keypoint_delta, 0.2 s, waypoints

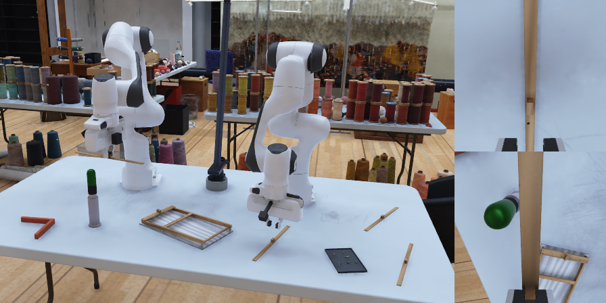R -425 527 1640, 0 100 0, 40 0 92, 7. L 177 735 1512, 0 100 0, -87 0 49, 22. Camera 808, 1 30 95, 100 -2 0

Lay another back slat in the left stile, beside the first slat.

R502500499503500506497500495
